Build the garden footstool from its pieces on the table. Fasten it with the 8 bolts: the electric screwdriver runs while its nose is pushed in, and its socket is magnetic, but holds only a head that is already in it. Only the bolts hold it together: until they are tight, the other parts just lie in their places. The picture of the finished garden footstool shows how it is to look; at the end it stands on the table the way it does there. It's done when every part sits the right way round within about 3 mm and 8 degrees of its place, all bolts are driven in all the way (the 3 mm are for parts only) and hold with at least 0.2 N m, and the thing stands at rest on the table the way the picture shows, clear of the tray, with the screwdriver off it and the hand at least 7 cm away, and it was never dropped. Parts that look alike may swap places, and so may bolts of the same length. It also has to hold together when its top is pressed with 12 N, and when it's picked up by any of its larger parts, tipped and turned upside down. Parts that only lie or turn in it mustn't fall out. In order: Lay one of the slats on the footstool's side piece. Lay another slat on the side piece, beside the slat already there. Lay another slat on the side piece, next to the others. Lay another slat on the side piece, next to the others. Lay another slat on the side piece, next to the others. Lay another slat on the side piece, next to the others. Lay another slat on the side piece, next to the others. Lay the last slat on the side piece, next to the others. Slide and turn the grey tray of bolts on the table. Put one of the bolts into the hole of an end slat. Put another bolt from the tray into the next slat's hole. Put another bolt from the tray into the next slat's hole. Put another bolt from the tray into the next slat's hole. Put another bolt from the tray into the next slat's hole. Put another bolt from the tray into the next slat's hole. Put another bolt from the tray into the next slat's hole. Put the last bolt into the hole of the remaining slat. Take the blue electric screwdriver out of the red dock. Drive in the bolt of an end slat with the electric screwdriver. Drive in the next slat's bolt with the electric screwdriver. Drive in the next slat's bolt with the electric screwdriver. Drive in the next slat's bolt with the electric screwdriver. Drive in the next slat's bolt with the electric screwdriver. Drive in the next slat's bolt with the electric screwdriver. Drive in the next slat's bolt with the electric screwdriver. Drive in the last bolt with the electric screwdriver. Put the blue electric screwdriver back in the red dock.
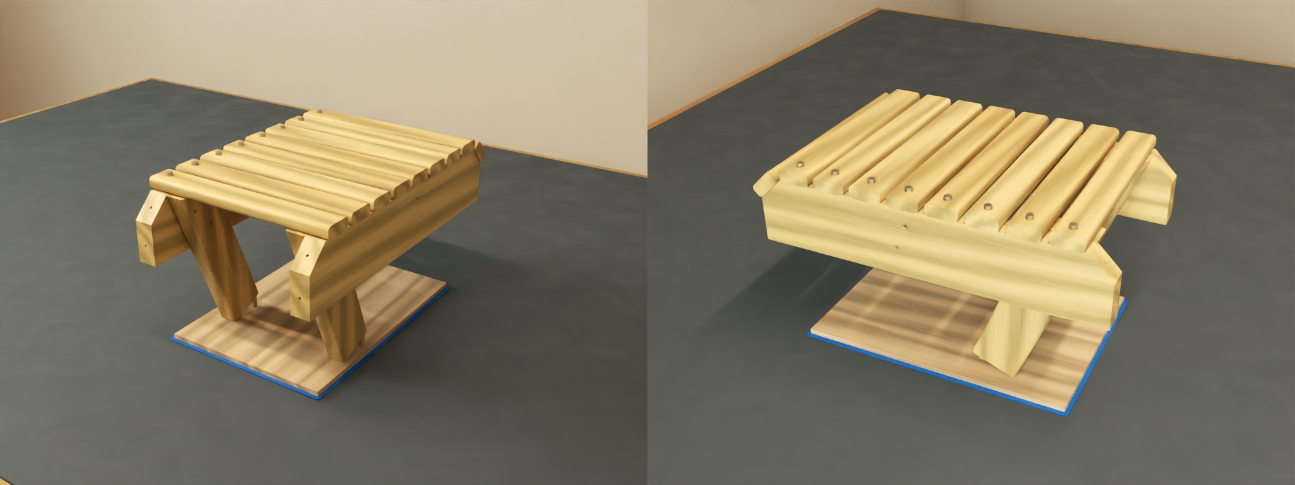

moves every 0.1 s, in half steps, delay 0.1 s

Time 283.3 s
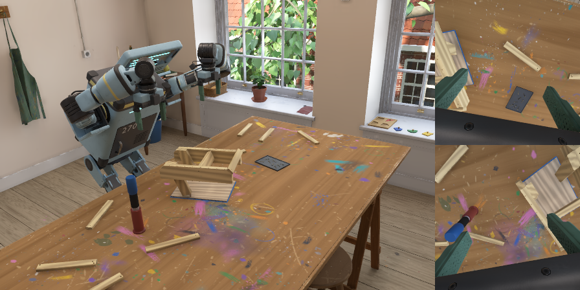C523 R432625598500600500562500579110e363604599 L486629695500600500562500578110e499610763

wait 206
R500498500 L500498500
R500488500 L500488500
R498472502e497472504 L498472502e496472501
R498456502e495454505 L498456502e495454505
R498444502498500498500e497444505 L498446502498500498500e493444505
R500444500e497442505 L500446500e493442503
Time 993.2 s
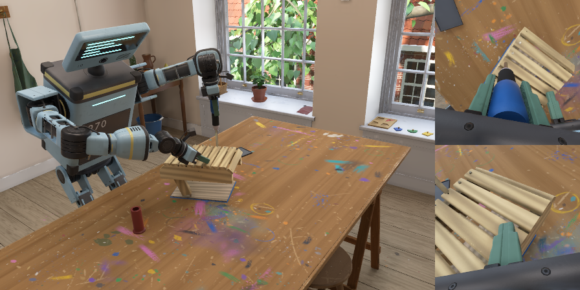C523 R483668603569560540551500414000e375620552 L493631641511599501512500401036e481594715

hold
L500508500
hold
hold
L502508500
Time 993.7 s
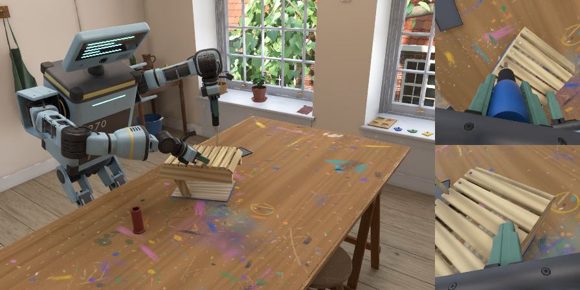C523 R483668603569560540551500414000e375620552 L493632641511599501512500401036e481594715

hold
hold
L500508500
L502510500
hold
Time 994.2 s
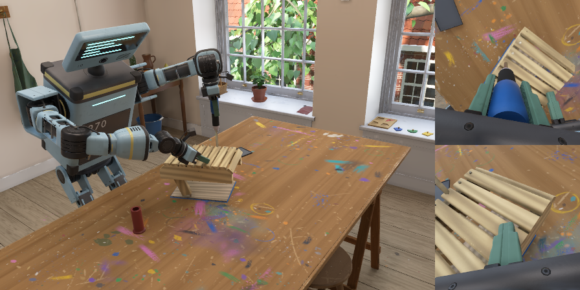C523 R483668603569560540551500414000e375620552 L493632641511599501512500401036e481594715

hold
hold
L500508500
hold
hold
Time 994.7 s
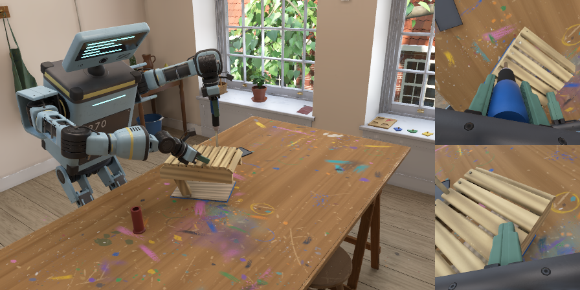C523 R483668603569560540551500414000e375620552 L493632641511599501512500401036e481594715

L502508500
hold
L502510500
hold
hold
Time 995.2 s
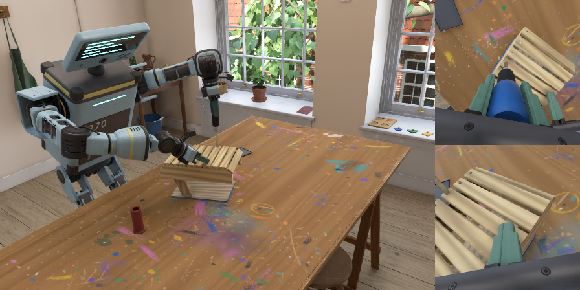C523 R483668603569560540551500414000e375620552 L493632641510599501512500401036e481594715

hold
L500510498
hold
hold
hold
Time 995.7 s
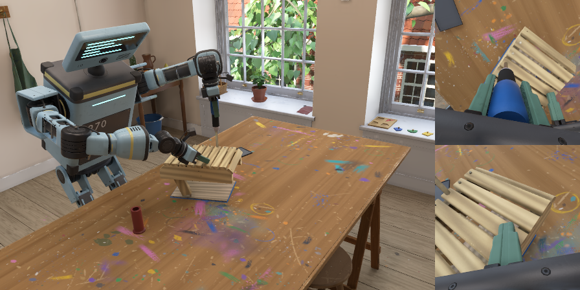C523 R483668603569560540551500414000e375620552 L493633640511599502512501401036e481594715

L502510500
hold
hold
L500508500
hold
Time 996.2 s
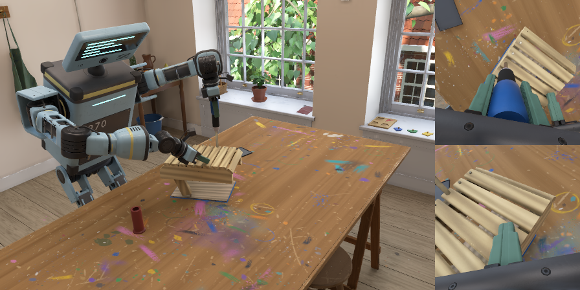C523 R483668603569560540551500414000e375620552 L493633641510599502512500401036e481594715

hold
L500510500
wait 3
L500512498
hold
hold
L502510500
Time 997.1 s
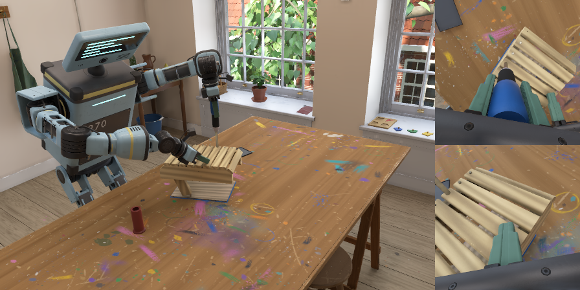C523 R483668603569560540551500414000e375620552 L493633640511599502512500401036e481594715

hold
hold
hold
hold
hold
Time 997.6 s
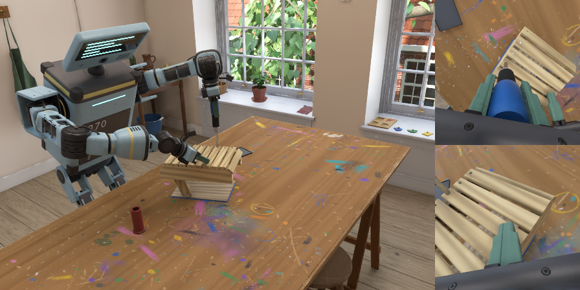C523 R483668603569560540551500414000e375620552 L493633641511599502512500401036e481594715

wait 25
L500506500
L500500500
R500500500 L500490500
R500496500 L500480500
R496490501 L491472502
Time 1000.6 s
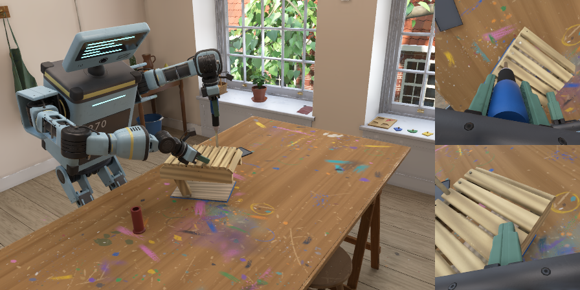C523 R483668603569560540551500414000e375619552 L493632641510599502512500401036e481594715

R487484504 L478466506
R474488505 L466476507
R464498509 L460486508
R468508508 L464492507
R479510504 L474494505
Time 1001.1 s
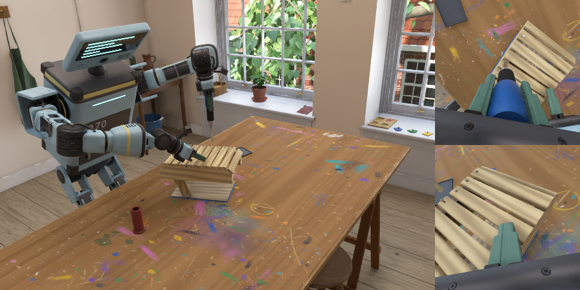C523 R477667604569561540550500414000e371616549 L485626642510599502512500401036e480591716

R489512502 L487498502
R498510502
R500506502 L500500500
R500504500
hold
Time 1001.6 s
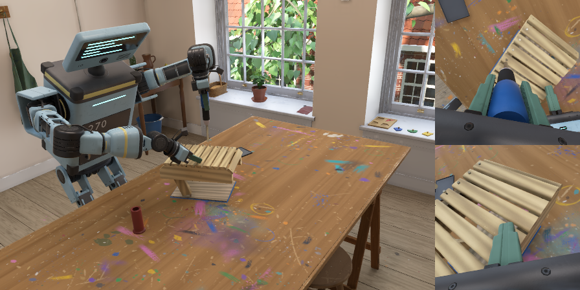C523 R475668605569560540551500414000e370617548 L483625643510599502512500401036e480591716

hold
hold
hold
hold
hold
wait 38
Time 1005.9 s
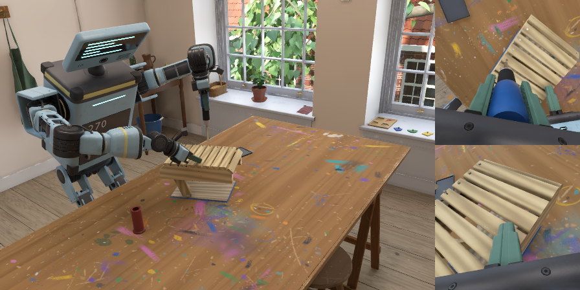C523 R475668604569560540550500414000e370617548 L483625643510599502512500401036e480591716

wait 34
L500500500
L502502500
L504506499
L506506499
L506506499
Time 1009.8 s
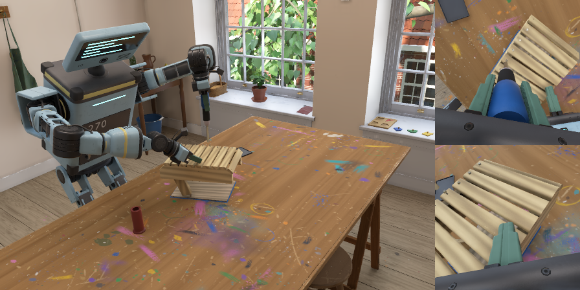C523 R475668604569560540550500414000e370617548 L484627643510599502512501401036e480592716

L506506499
L504506501
L502506500
L500506500
L498508500
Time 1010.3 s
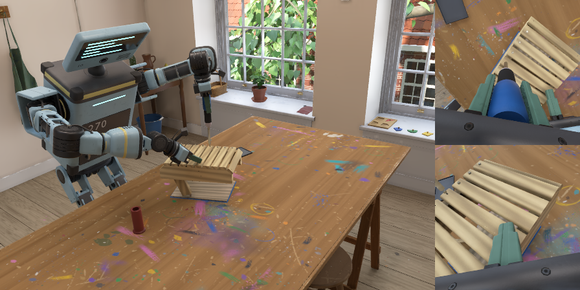C523 R475668604569560540550500414000e370617548 L485629643510599502512500401036e480593717

L498506500e499496504
L500506500
L502508500
L502508500
L502508500
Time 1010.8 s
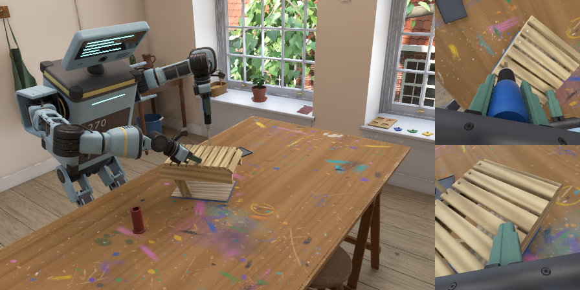C523 R475668604569560540551500414000e370616549 L485630643510599501512500401036e480593717

R500504500 L502508500
hold
L502506500
hold
hold
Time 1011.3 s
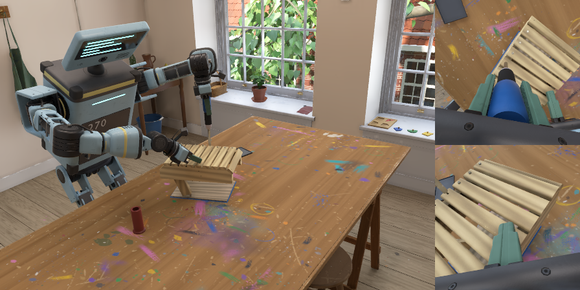C523 R475668605569560540550500414000e370616549 L485631643510599501512500401036e480593717

L500506500
L500508500
hold
hold
L500508500
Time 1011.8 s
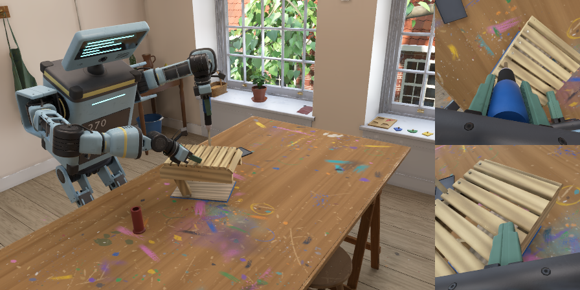C523 R475668605569560540550500414000e370616549 L485631643510599501512500401036e481593717

hold
L502508500
hold
hold
L500508500
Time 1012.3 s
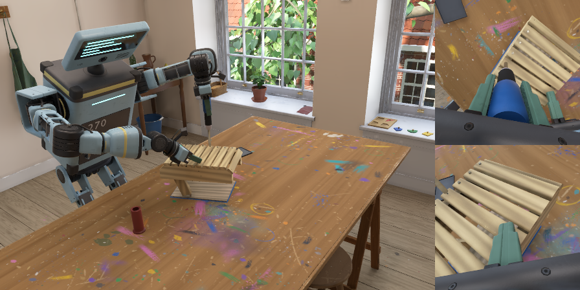C523 R475668605569560540550500414000e370616549 L485631643510599501512500401036e481594717

hold
hold
hold
L502508500
hold
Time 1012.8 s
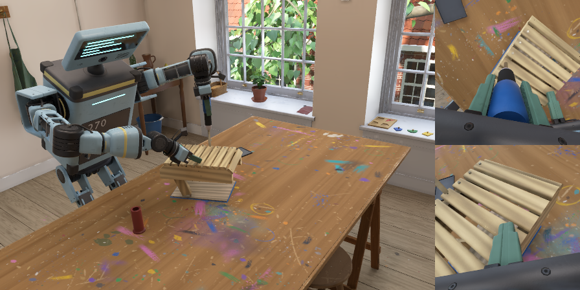C523 R475668605569560540550500414000e370616549 L485631643510599501512500401036e481594718

L500508500
L500508500
hold
hold
L502508500
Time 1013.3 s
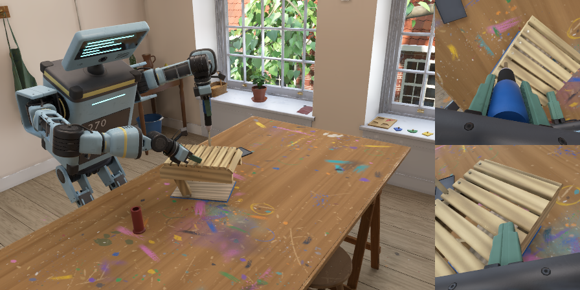C523 R475668605569560540550500414000e370616549 L485632643510599501512500401036e481594718

hold
hold
L500508500
L500508498
hold
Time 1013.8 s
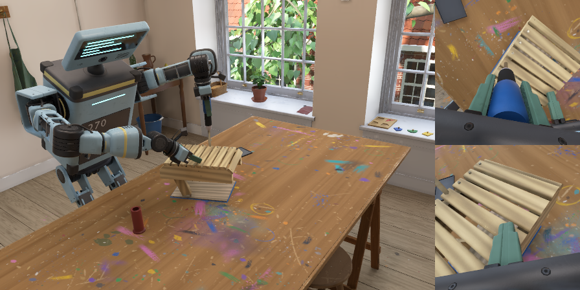C523 R475668605569560540550500414000e370616549 L485632643510599501512500401036e481594717

L502508500
hold
L502508500
hold
L500508500
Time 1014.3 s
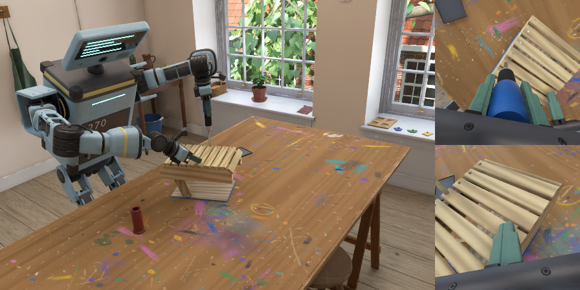C523 R475668605569560540550500414000e370616549 L485632643510599501512500401036e481594717

hold
hold
L502508500
hold
hold
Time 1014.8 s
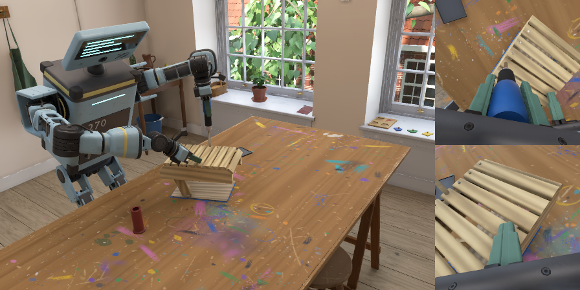C523 R475668605569560540550500414000e370616549 L485632643510599501512500401036e481594718

L500508500
hold
hold
hold
L500508500
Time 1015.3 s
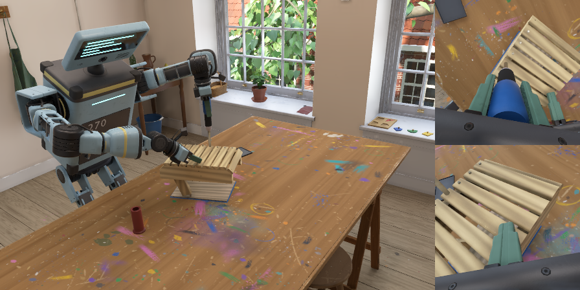C523 R475668605569560540550500414000e370616549 L485632643510599501513500401036e481594718

hold
L500510500
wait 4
L502510500
hold
hold
L500510500
hold
hold
hold
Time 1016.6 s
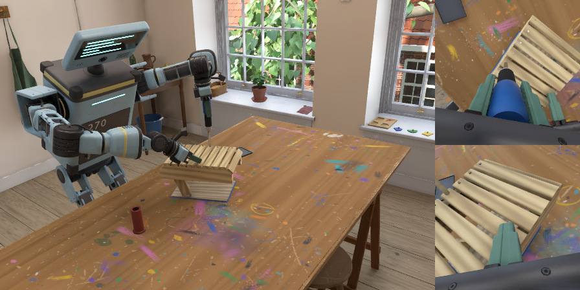C523 R475668605569560540550500414000e370616549 L485633643511599501512500401036e481594718

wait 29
L500508500
L500504500
R500502500 L500496500
R500498500 L500486500
R498492502 L496476499
R491486502 L485464503
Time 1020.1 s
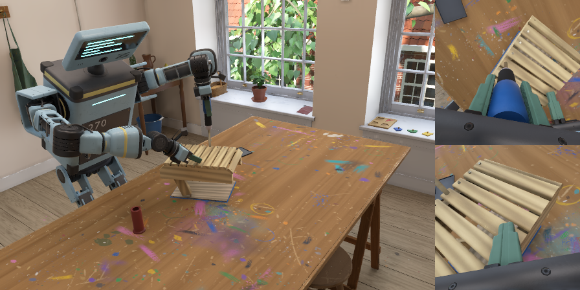C523 R475668605569561540551500414000e370616548 L485630643510599502512500401036e481593717

R480486506 L474468505
R467494510 L464482507
R465502509 L462492509e497488505
R474508507 L468496506
R485512505 L479496504
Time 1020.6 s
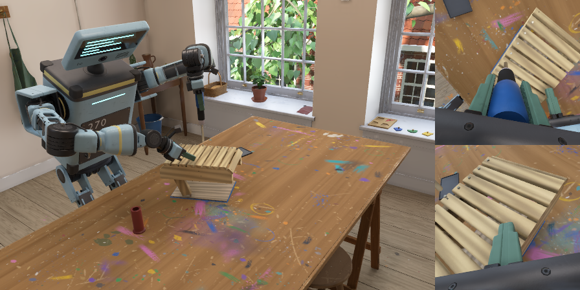C523 R468666607569560540550499414000e366614546 L476625644511599501512500401036e480590718

R491518502 L489502502
R498508500
R500506498
hold
hold
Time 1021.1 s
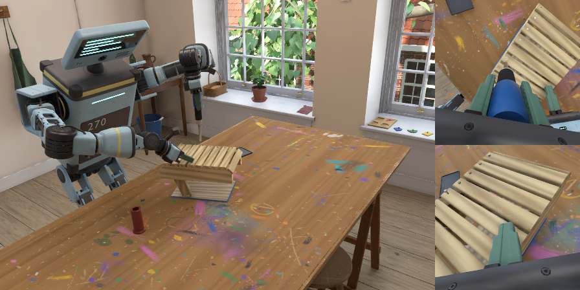C523 R467668607569560540551500414000e365616546 L475625645510599502512500401036e480590718

R500506500
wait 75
L504500499
L506504499
L506506501
L506506501
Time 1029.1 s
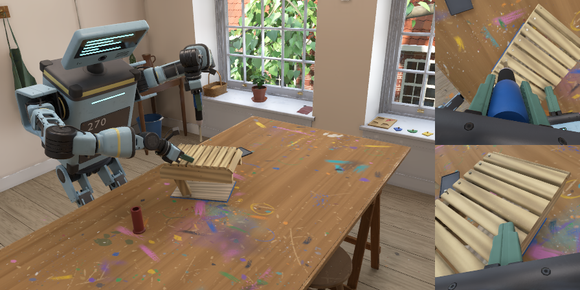C523 R467668607569560540550500414000e365616546 L476626645510599502512501401036e480591718

L506506499
L506506499
L504506501
L502506500
L500506500
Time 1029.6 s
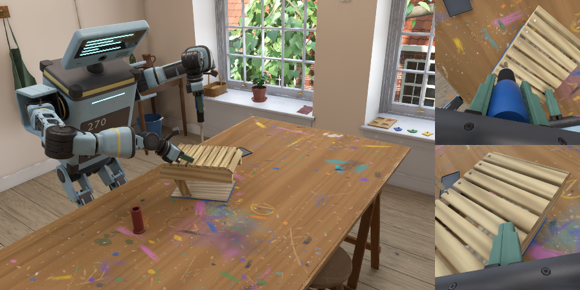C523 R467668607569560540551500414000e365616546 L477629645510599502512500401036e480592719

L500506500
L500506500
L500506500
L500508500
L500508500
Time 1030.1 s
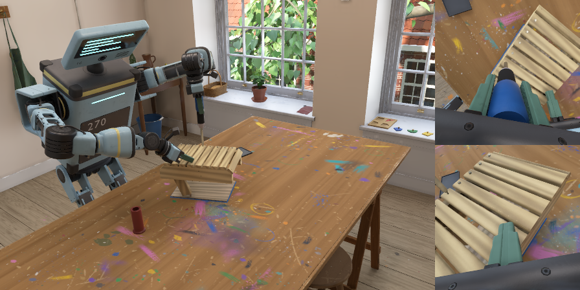C523 R467668607569560540550500414000e365616546 L477630645511599502512500401036e480593719

L502508500
hold
L502506500
hold
L502506500
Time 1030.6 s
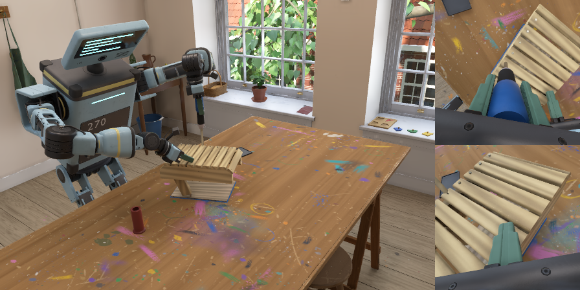C523 R467668607569560540551500414000e365616546 L477631645510599501512500401036e480593719

L502506500
L500508500
hold
hold
hold
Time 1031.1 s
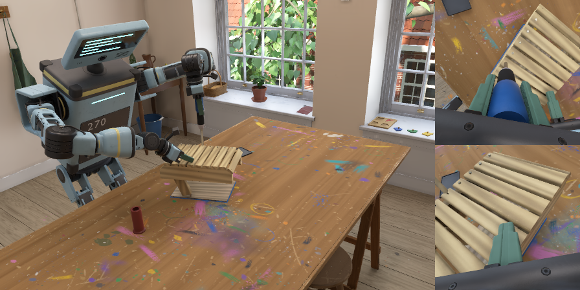C523 R467668607569560540551500414000e365616546 L477631645510599501512500401036e480593719

L502508498
hold
hold
L500508500
hold
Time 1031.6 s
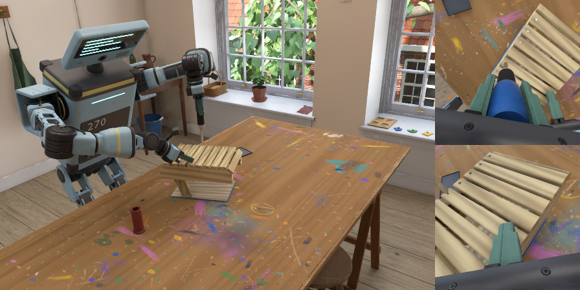C523 R467668607569560540551500414000e365616546 L477631645510599502512501401036e480593719

hold
hold
L500508500
hold
L502508500
